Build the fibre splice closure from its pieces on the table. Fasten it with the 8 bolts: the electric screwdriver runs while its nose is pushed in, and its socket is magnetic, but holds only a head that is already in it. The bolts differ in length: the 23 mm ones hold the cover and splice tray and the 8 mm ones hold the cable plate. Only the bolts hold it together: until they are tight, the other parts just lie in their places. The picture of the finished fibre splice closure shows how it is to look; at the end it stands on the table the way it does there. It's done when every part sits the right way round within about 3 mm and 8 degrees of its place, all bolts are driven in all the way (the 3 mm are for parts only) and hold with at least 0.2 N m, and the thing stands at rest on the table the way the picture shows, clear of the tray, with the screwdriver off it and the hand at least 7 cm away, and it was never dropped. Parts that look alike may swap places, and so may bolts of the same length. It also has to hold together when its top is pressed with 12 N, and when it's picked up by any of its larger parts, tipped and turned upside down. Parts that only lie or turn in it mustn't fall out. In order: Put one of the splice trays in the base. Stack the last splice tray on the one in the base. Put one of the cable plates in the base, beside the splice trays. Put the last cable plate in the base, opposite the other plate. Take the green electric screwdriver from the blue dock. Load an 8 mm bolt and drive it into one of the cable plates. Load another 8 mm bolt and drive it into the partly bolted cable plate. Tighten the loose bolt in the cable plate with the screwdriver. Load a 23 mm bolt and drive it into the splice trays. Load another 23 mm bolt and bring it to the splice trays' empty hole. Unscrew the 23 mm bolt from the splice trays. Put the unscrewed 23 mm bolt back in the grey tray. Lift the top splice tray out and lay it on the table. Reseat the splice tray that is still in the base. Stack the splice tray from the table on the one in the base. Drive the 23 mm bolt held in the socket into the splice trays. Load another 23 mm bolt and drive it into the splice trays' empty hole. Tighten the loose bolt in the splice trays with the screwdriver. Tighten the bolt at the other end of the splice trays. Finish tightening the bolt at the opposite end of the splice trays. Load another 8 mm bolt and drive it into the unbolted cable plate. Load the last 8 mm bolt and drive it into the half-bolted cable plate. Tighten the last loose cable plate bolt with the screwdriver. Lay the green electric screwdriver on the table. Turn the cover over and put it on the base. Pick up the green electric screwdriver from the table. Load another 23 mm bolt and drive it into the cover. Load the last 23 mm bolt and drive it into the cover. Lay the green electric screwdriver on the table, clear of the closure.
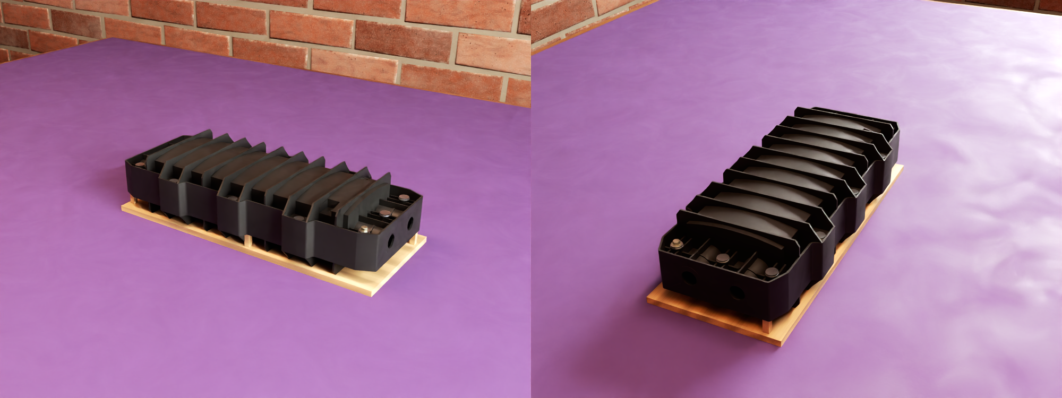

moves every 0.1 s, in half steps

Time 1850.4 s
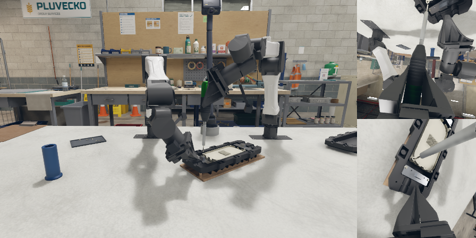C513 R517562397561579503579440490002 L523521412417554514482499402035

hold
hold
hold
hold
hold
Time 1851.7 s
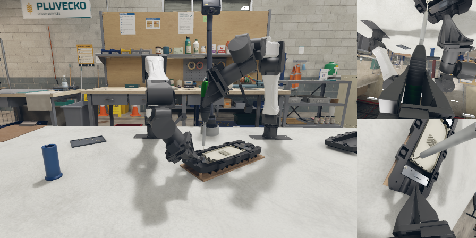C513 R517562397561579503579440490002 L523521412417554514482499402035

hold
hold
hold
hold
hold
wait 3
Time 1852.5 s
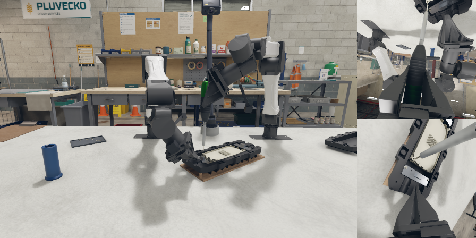C513 R517562397561579503579440490002 L523521412417554514482499402035

hold
hold
hold
hold
hold
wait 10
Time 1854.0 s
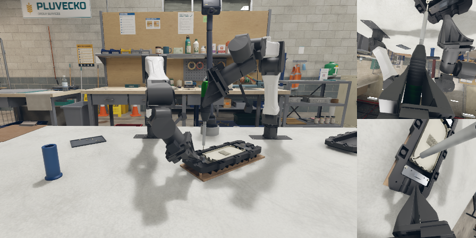C513 R517562397561579503579440490002 L523521412417554514482499402035

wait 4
L492436502
L494446496488500514500
L496456488490496510500
L494454492490498512500
L492452496490502514500
L490450498490504516500
hold
hold
hold
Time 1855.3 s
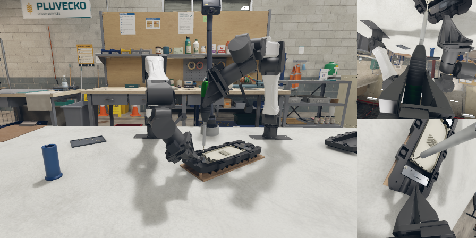C513 R517562397561579503579440490002 L523522412417555514483499402035

hold
hold
hold
hold
hold
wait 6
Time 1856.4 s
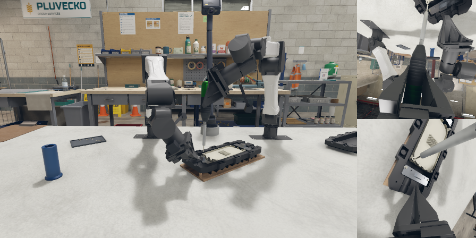C513 R517562397561579503579440490002 L523522412417555514483499402035

hold
hold
hold
hold
hold
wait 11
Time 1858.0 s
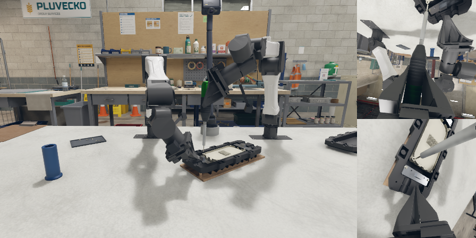C513 R517562397561579503579440490002 L523521412417555514483499402035

hold
hold
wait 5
L490454498
L488470494494504512500
L486484492496504510500
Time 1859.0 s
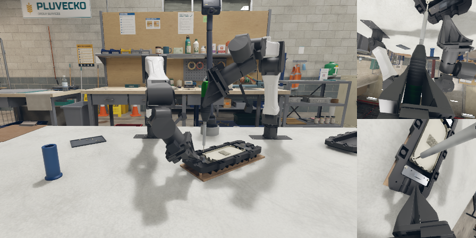C513 R517562397561579503579440490002 L523522412418555514483499402035

L484490490498504510500
L484494490
L484496490
L484496490498504508500
L484496490
L482496490498504508500
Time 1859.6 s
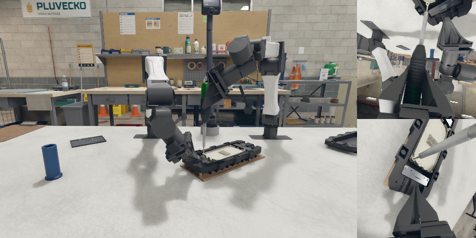C513 R517562397561579503579440490002 L523523411418555515483500402035

L484494490498504510500
hold
hold
L484482492
hold
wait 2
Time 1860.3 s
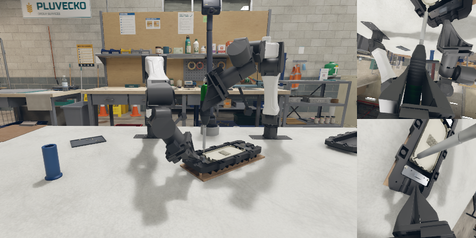C513 R517562397561579503579440490002 L523525411418556515483502402035

hold
hold
hold
hold
hold
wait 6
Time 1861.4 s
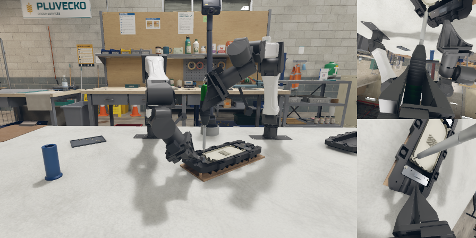C513 R517562397561579503579440490002 L523525411418556515483502402035

hold
hold
hold
hold
hold
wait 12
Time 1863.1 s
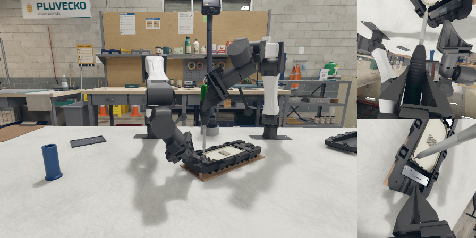C513 R517562397561579503579440490002 L523525411419556515483502402035

hold
hold
hold
hold
hold
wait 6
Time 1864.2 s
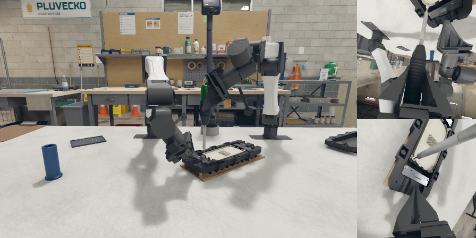C513 R517562397561579503579440490002 L523525411419556515483502402035

hold
hold
hold
hold
hold
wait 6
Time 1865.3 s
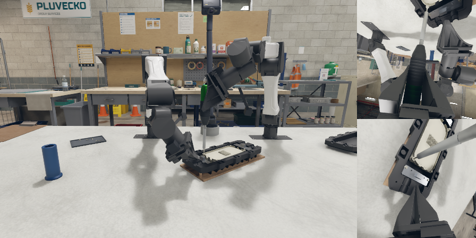C513 R517562397561579503579440490002 L523525411419556515483502402035

hold
hold
hold
hold
hold
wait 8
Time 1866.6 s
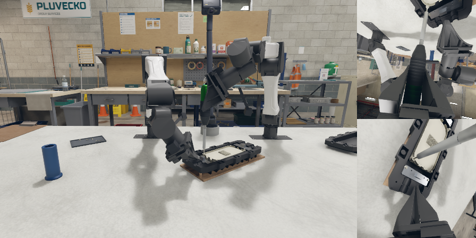C513 R517562397561579503579440490002 L523525411419556515483502402035

hold
hold
hold
hold
hold
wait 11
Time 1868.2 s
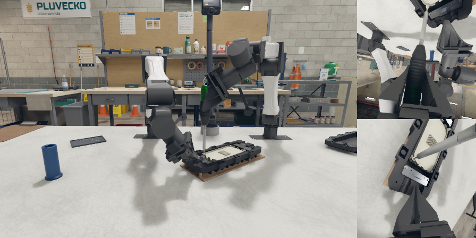C513 R517562397561579503579440490002 L523525411419556515483502402035

hold
hold
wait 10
L484480492
hold
hold
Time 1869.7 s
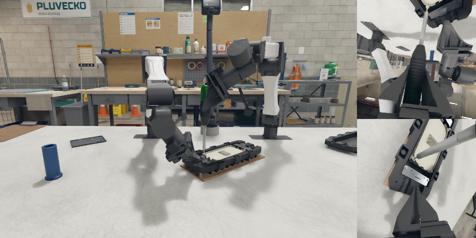C513 R517562397561579503579440490002 L523525411419556515483502402035

hold
hold
hold
hold
hold
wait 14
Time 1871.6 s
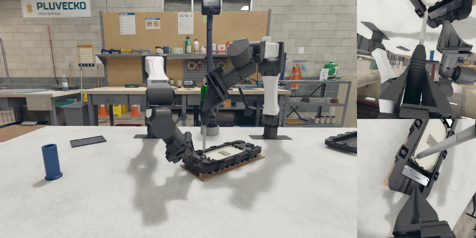C513 R517562397561579503579440490002 L523525411419556515483502402035

hold
hold
hold
hold
hold
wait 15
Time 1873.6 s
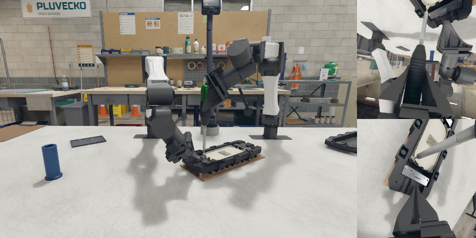C513 R517562397561579503579440490002 L523525411419556515483502402035

hold
L484480492496504512500
L484482492
L484484494496504510500
L482488494498504510500
L482490492
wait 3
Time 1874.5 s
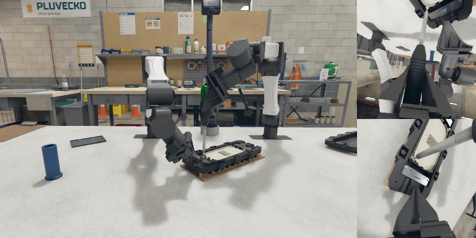C513 R517562397561579503579440490002 L523525411419556516483502402035

hold
hold
hold
hold
hold
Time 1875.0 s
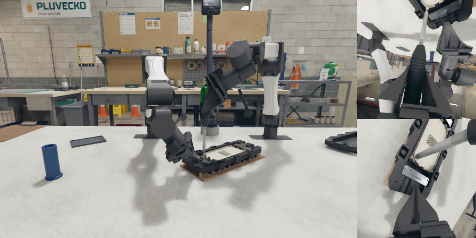C513 R517562397561579503579440490002 L523526411419556516483503402035

hold
hold
hold
hold
hold
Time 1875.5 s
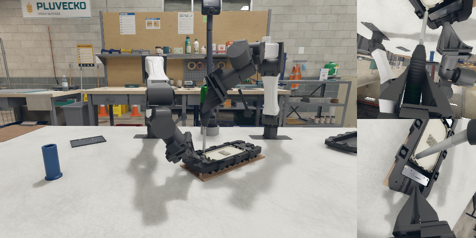C513 R517562397561579503579440490002 L523526411419556516483503402035

hold
hold
hold
hold
hold
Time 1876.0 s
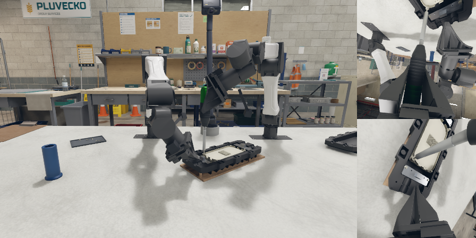C513 R517562397561579503579440490002 L523526411419556516483503402035

hold
hold
hold
hold
hold
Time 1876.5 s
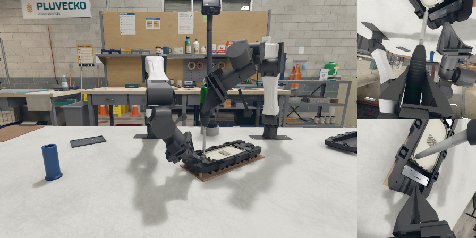C513 R517562397561579503579440490002 L523526411419556516483503402035

hold
hold
hold
hold
hold
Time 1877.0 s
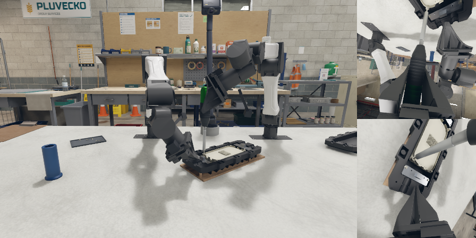C513 R517562397561579503579440490002 L523526411419556516483503402035

hold
hold
hold
hold
hold
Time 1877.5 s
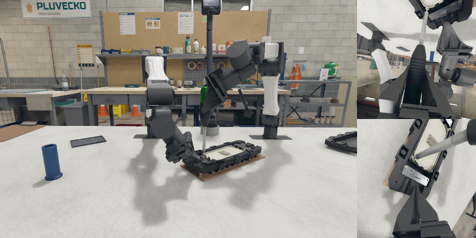C513 R517562397561579503579440490002 L523526411419556516483503402035

hold
hold
hold
hold
hold
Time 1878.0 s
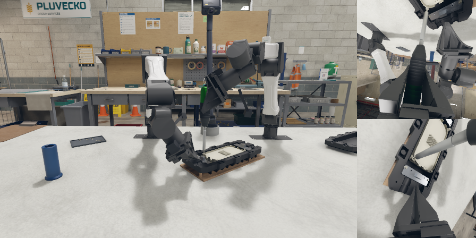C513 R517562397561579503579440490002 L523526411419556516483503402035

hold
hold
hold
hold
hold
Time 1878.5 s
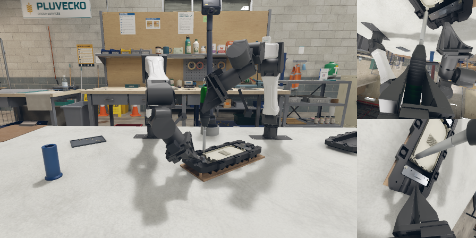C513 R517562397561579503579440490002 L523526411419556516483503402035

hold
hold
hold
hold
hold
